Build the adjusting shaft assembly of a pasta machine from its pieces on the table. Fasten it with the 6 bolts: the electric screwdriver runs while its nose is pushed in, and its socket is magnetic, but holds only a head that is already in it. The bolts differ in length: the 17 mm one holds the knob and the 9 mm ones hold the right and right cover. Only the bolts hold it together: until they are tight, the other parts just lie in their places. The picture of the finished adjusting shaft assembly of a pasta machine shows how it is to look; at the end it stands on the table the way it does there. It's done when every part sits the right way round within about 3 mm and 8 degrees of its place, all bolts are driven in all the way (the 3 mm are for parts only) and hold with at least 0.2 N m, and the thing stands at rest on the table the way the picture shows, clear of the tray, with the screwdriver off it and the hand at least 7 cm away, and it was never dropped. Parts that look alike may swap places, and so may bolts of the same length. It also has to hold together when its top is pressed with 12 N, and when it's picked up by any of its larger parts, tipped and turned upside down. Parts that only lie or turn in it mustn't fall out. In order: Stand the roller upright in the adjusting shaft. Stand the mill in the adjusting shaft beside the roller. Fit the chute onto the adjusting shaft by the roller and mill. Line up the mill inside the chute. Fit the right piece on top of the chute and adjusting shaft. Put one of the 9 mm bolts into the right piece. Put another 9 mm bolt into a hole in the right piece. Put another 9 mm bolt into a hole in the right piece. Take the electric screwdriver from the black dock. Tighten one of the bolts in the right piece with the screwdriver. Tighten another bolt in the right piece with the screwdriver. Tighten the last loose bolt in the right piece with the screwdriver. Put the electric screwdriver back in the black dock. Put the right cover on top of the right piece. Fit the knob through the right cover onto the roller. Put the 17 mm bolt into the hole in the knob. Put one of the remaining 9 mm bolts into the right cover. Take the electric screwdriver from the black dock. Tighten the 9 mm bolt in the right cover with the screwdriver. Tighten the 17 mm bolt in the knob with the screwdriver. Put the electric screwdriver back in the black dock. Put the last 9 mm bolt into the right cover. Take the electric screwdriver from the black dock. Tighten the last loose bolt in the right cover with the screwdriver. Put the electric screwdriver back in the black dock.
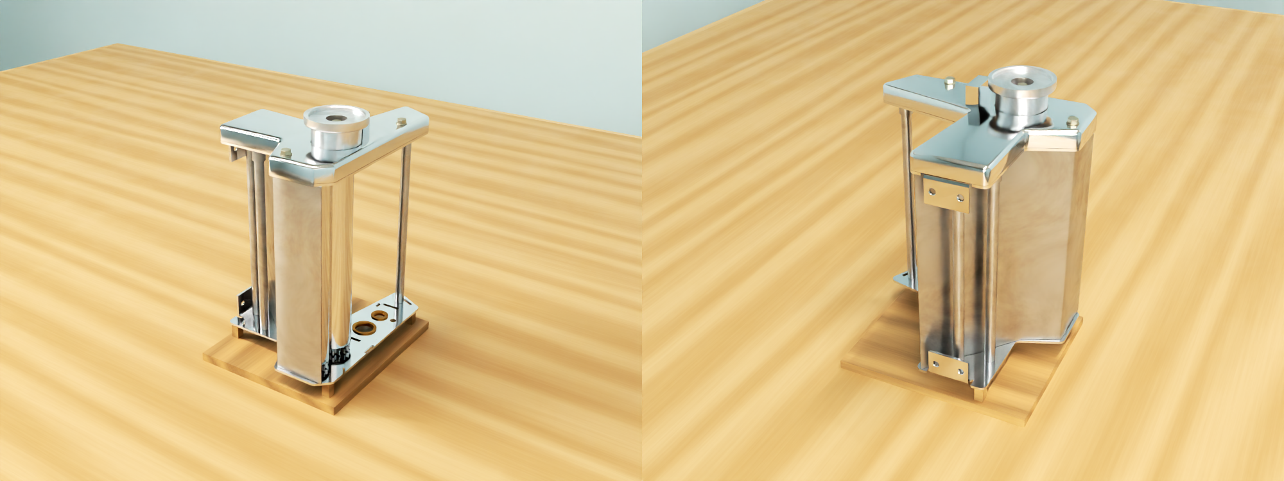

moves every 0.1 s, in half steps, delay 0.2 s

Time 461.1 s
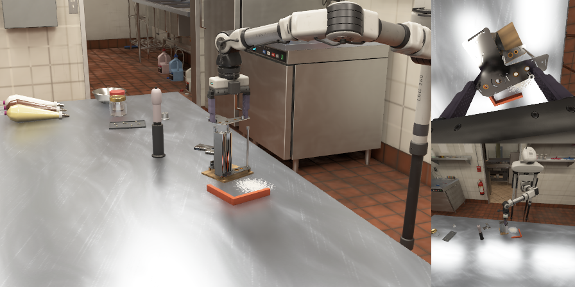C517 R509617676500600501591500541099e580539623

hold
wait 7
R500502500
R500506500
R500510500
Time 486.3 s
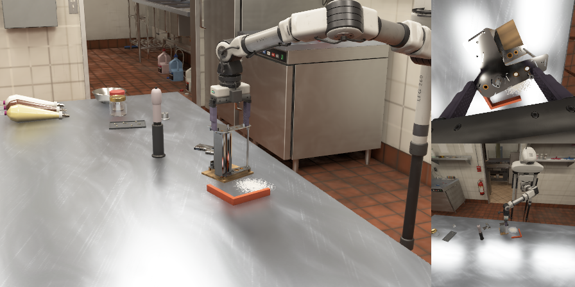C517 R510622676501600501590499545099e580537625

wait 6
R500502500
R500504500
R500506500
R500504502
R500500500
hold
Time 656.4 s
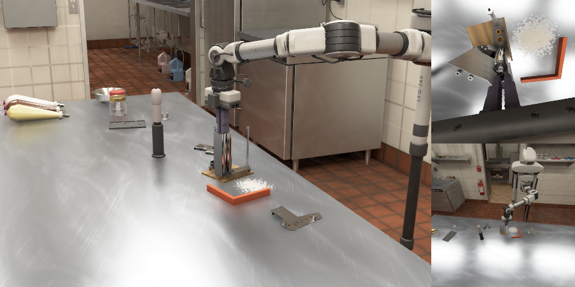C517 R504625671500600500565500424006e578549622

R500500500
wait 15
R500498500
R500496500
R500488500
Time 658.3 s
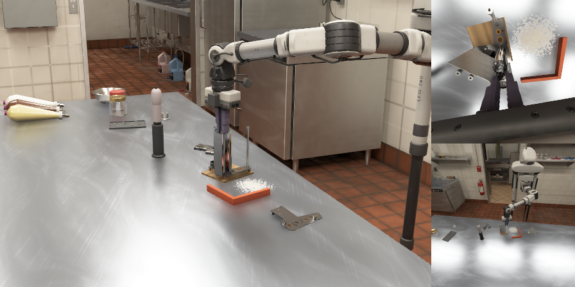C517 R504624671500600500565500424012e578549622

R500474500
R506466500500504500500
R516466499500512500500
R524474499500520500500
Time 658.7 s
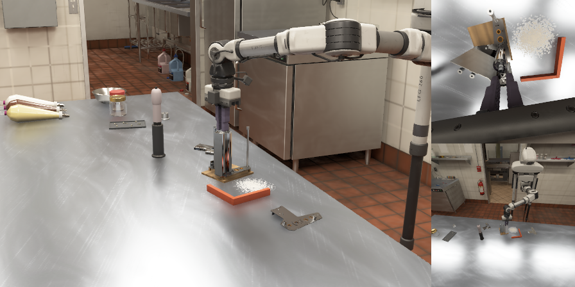C517 R504622671500600500565500424012e579548622

R528480501500524500500
R524486501500520498500
R514494500
hold
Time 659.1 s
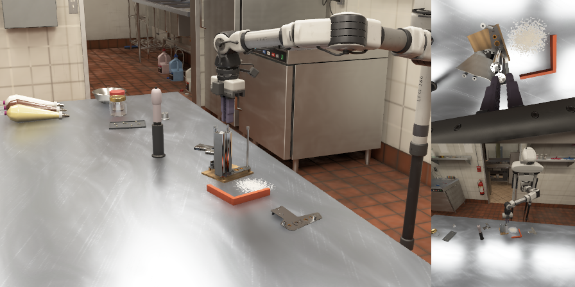C517 R508616671500600500555500416012e582544619

R500502500500500500500
hold
hold
hold
hold
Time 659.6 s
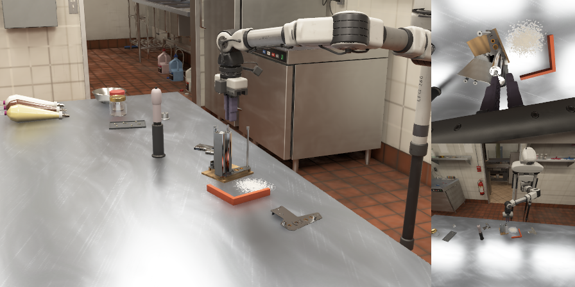C517 R510615671500600500551500414012e582543618

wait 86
R496502500500504500500
R484508501500514500500
R476514501500520500500
R474522501500522500500
R478526501500518500500
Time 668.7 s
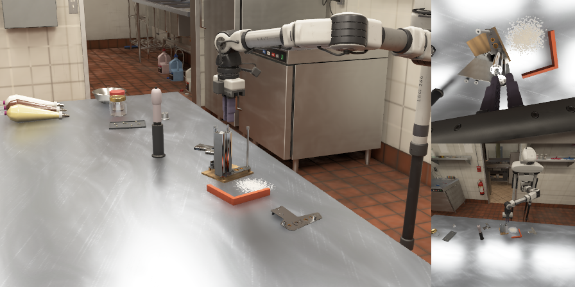C517 R508616671500600500545500411012e582544619

R488530502500510500500
R496530502
R500522502
R500512500
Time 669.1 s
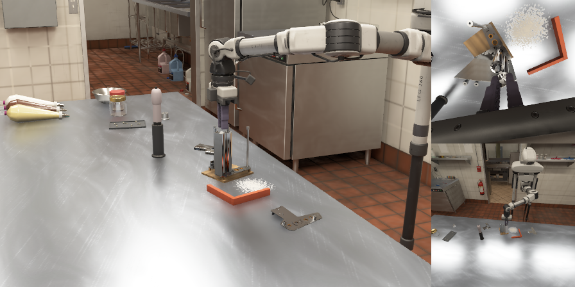C517 R504622671501600500536500407012e579549622

hold
R500502500
hold
hold
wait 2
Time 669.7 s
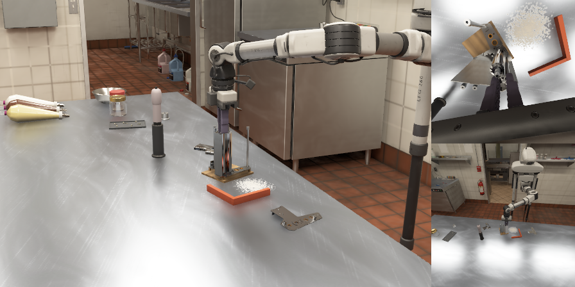C517 R504624671501600500536500407012e578550622

hold
hold
hold
hold
hold
R500500500500500500488
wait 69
R500500498
hold
R502500496
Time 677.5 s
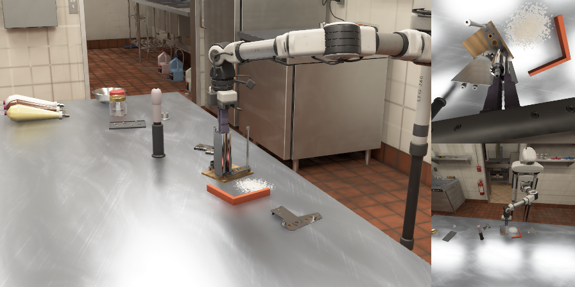C517 R504624671501600500536500407006e578550622

R502500496
hold
R500500498
hold
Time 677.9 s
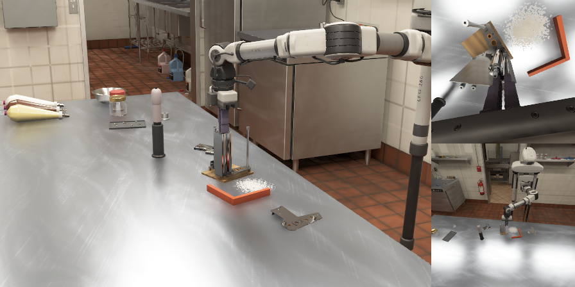C517 R505624671500600500536500407006e579550622

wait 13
R498500500
hold
hold
hold
hold
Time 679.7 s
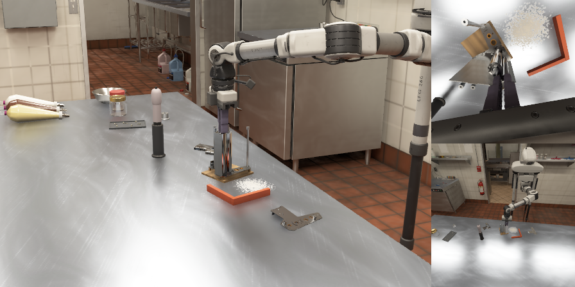C517 R504624671501600500536500407006e579550622

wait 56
R500502500500500500514
R500502500500500500506
hold
hold
hold
hold
hold
hold
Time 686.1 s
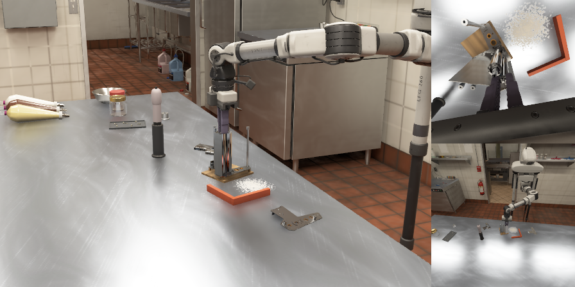C517 R504624670501600500536500407012e579550622

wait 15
R500496500
R500492500
R500482500
R502472500
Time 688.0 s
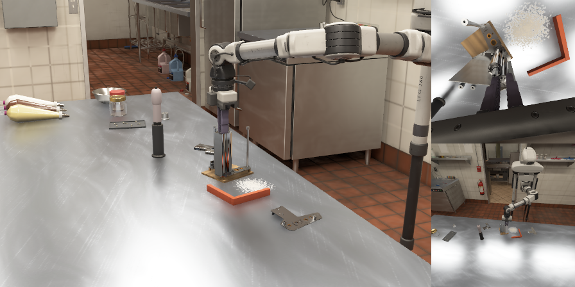C517 R504624671501600500536500407012e579550622

R510466498
R518468497500498502500
R524476497500496502500
R526484497500496500500
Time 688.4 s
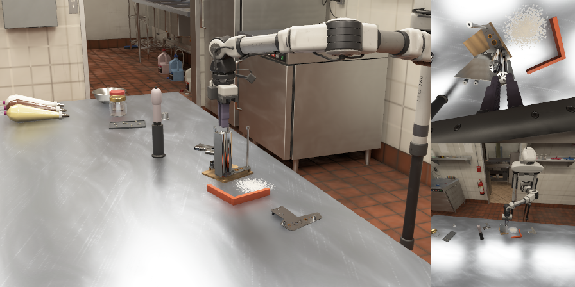C517 R505619670500600500536500407012e580547621

R518492497
hold
hold
hold
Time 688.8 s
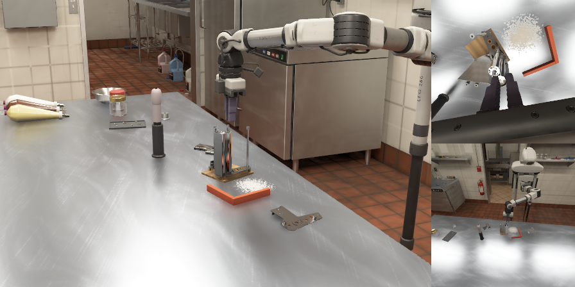C517 R510615670499600500538500407012e583544617

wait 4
R500500500500498500500
hold
hold
hold
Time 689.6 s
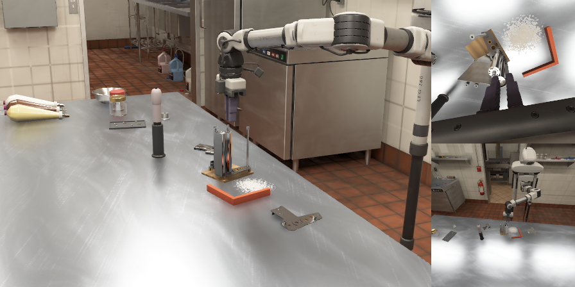C517 R510615670500600500539500408012e583544617

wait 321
R496502502500494500500
R488506504500482500500
R482508505500474500500
R480510505500470500500
R480514505500470500500
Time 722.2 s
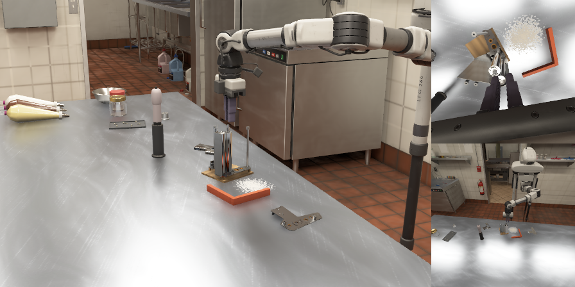C517 R509615670500600500544500410012e582544618

R480520505500474500500
R486526502500482500500
R494530502
R498526500500498500500
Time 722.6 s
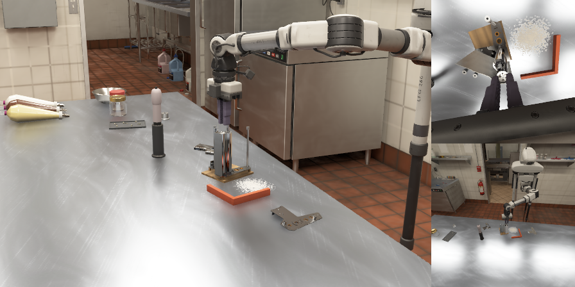C517 R505619671500600500562500422012e579546622

R500516498
R500508498
hold
hold
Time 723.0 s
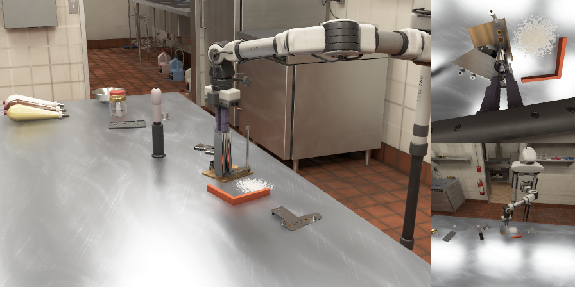C517 R504624671500600500565500424012e578549623

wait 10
R500502500500500500488
hold
hold
hold
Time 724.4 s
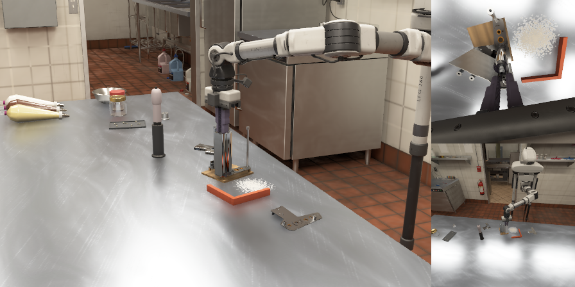C517 R504624671500600500565500424012e578549623

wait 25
R500500498
R502500496
hold
R502500498
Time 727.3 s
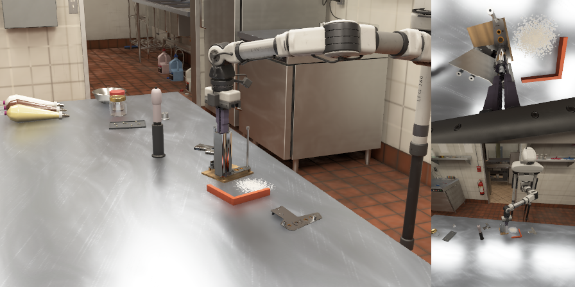C517 R504624671500600500565500424006e578549623

hold
hold
R500500498
hold
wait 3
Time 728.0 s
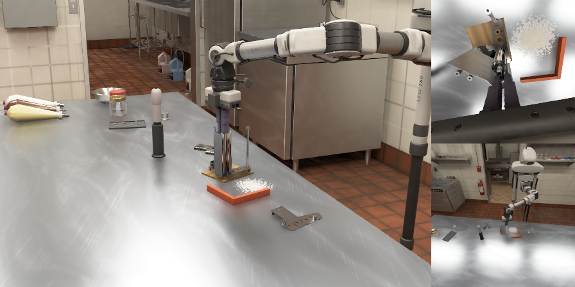C517 R504624670500600500565500424006e579549622

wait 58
R500500502
hold
hold
hold
hold
hold
hold
hold
hold
hold
hold
hold
R500500500500500502515
R500500500500500502506
hold
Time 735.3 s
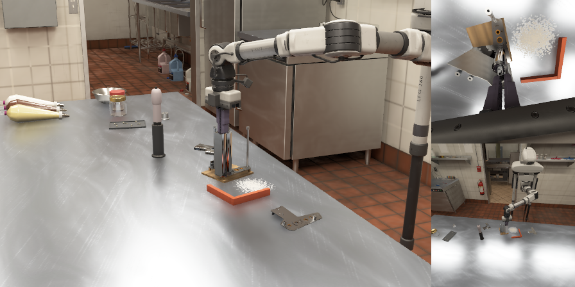C517 R504624671500600500565500424006e579549622

hold
hold
hold
hold
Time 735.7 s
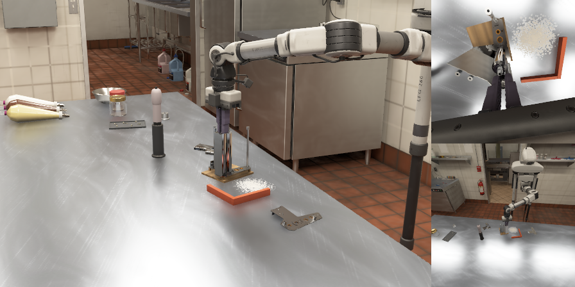C517 R504624671499600500565500424013e579549622

hold
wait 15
R500496500
R500488498
R500476498
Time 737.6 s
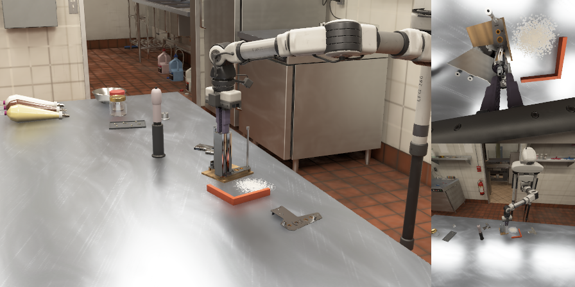C517 R504624671499600500565500424012e579549622

R504468500500504500500
R510468500500514500500
R516474497500522498500
R518482497500528500500
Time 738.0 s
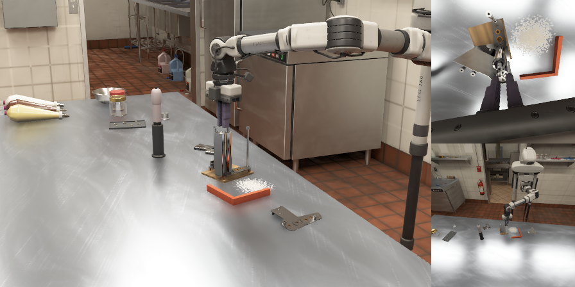C517 R505619671499600500563501422012e579546622

R518488497500530500500
R518492497500528500500
R514496498500520500500
R508498498500510500500
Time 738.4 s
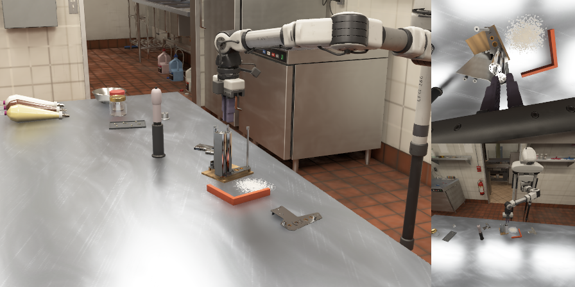C517 R509615670499600500546500411012e582544619

hold
hold
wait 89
R492504502500490500500
R486508502500478500500
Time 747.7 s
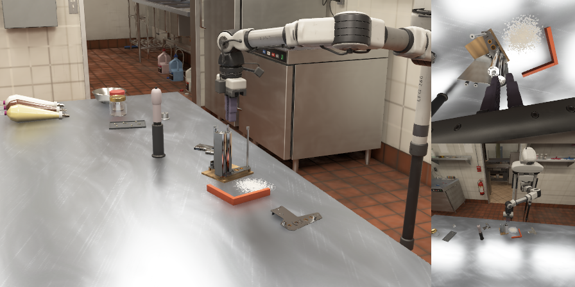C517 R510615670499600500539500408012e583543617

R482512505500470500500
R480514503500468500500
R482518503502472500500
R486522502502478500500
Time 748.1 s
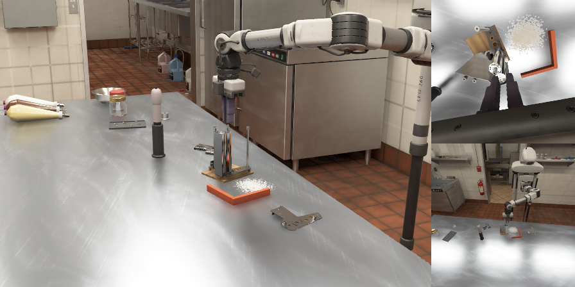C517 R508616670499600500552500414012e581544619

R492528502500486500500
R496528502
R500522500
R500512500
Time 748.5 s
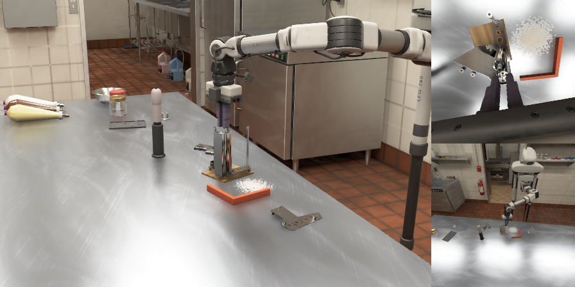C517 R505621671500600501565501424012e579547622

R500506500
hold
hold
hold
